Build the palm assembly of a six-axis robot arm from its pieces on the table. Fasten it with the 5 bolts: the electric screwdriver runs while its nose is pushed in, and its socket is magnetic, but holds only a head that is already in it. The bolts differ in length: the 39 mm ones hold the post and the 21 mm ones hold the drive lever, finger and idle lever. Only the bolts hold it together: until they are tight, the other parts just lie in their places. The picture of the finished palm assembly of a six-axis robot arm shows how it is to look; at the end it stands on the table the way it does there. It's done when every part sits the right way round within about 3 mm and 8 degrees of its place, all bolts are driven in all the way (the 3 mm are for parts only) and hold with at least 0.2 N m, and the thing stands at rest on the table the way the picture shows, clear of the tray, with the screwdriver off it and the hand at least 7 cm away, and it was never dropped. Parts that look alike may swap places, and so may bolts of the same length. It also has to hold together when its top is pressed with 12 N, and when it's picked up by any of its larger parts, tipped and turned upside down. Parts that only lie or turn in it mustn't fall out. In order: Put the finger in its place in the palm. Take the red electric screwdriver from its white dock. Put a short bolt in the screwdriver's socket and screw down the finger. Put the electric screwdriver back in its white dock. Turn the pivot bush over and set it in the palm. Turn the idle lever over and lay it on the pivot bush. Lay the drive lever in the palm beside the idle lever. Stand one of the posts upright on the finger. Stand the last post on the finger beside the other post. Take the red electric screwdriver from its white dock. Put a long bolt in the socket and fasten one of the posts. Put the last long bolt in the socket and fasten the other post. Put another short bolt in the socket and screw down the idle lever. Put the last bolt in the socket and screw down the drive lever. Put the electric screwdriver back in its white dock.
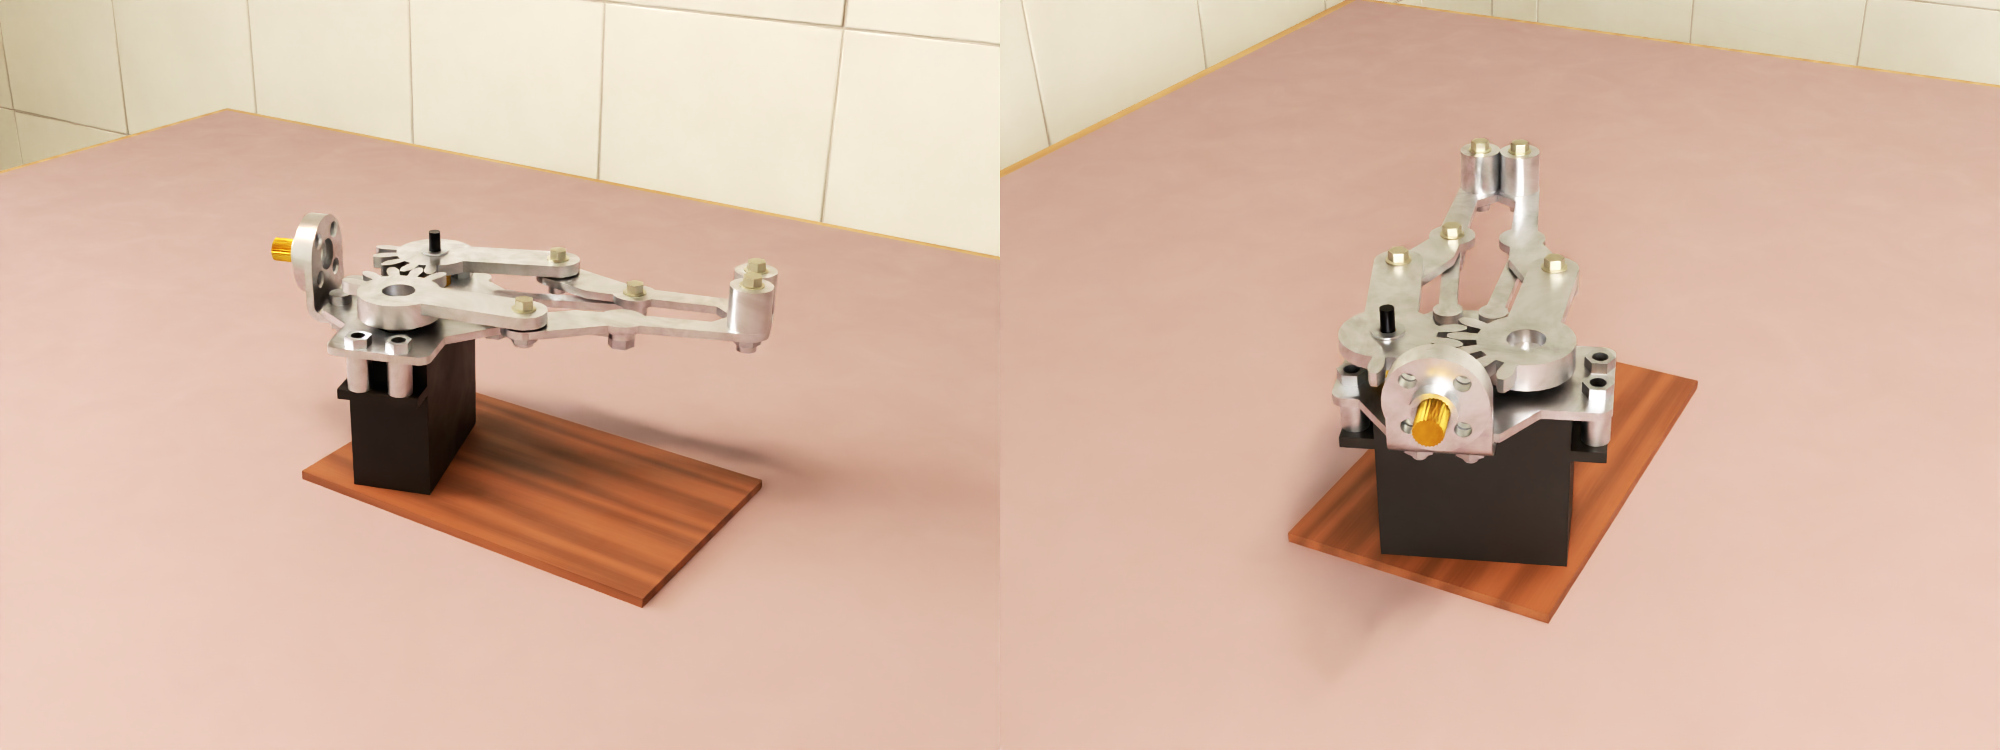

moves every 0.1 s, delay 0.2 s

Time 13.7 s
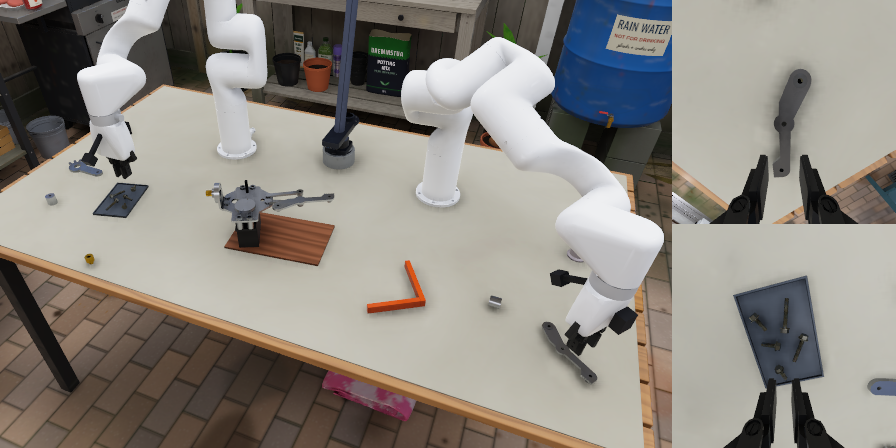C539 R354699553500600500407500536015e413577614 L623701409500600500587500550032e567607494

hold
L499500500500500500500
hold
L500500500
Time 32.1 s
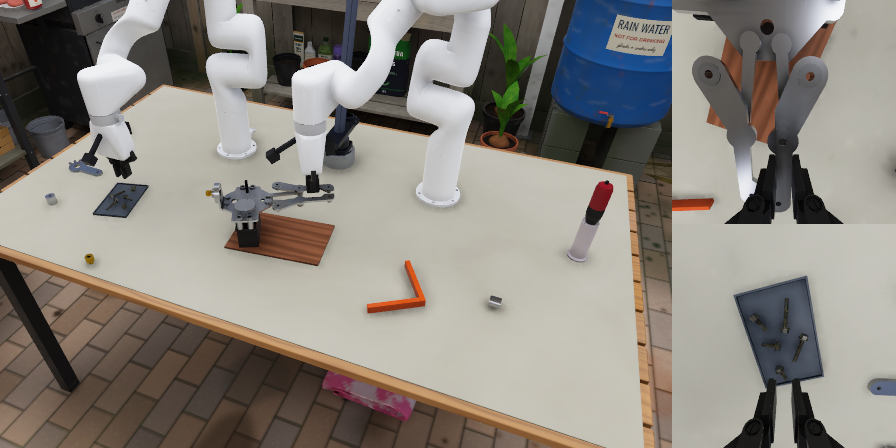C539 R354699553500600500407500536015e413577614 L488686517501600501487499599014e572577559

L500503500
L500502501
L500502501
hold
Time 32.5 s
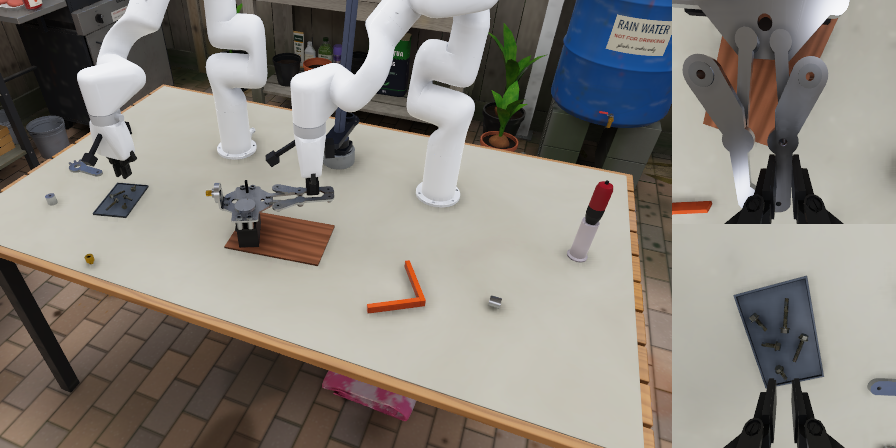C539 R354699553500600500407500536015e413577614 L488687517501600501488499599014e572577559

L500500500
hold
hold
hold
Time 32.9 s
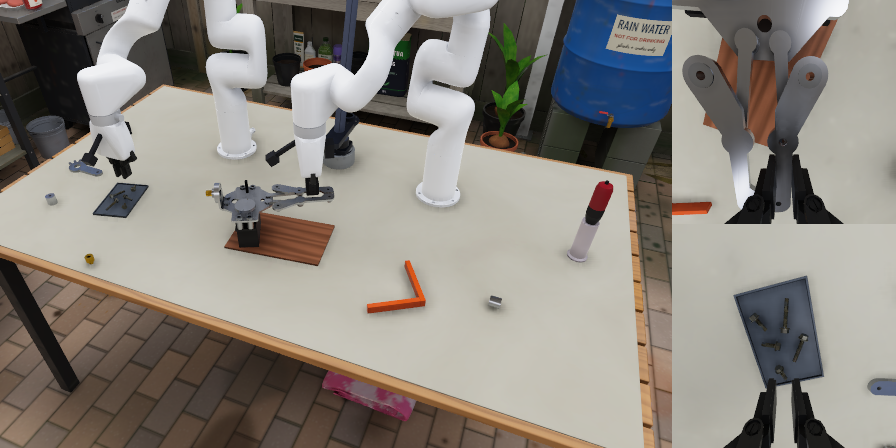C539 R354699553500600500407500536015e413577614 L487687517501600501488499599014e571577559

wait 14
L501500500500500500514
L501500500500500500509
L500500500
hold
hold
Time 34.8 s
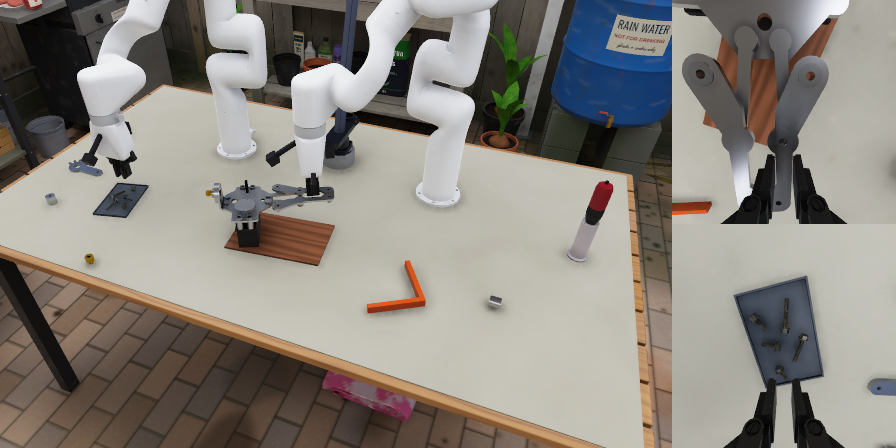C539 R354699553500600500407500536015e413577614 L488687517501600501488499599024e572577559

hold
L500497500
L500492500
L499484500
L499475500
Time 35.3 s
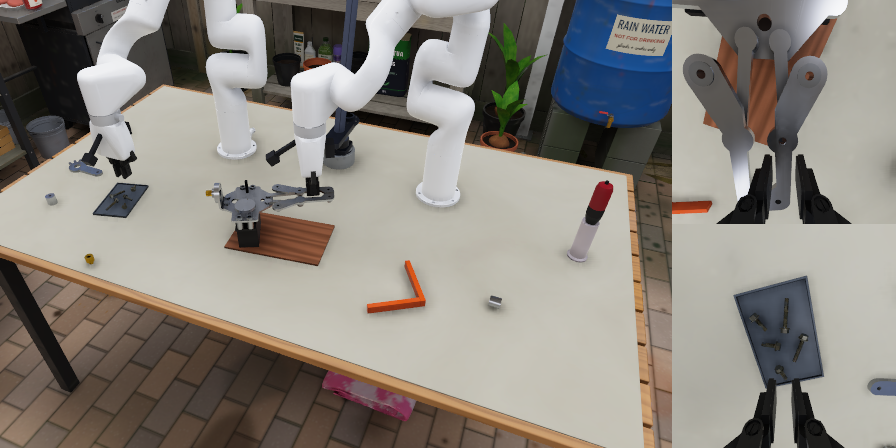C539 R354699553500600500407500536015e413577614 L488685517501600501488499599024e572577560

L498472499
L499479499
L500490500
hold
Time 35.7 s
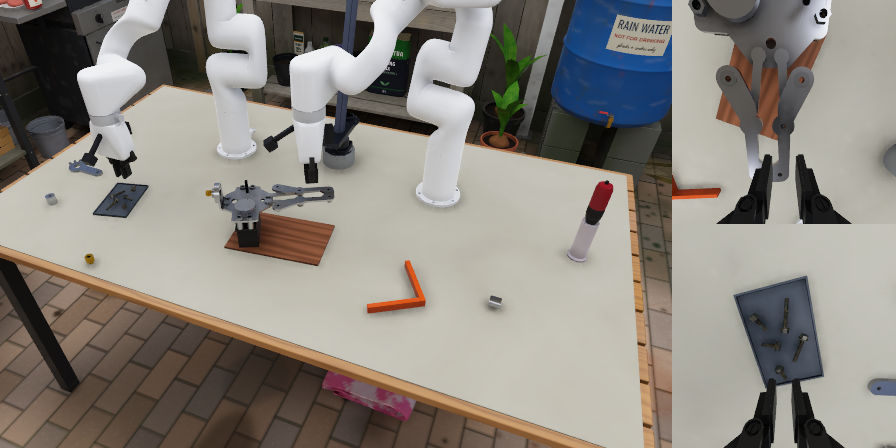C539 R354699553500600500407500536015e413577614 L487675517501600501488499599024e576578564

hold
hold
L500500500
hold
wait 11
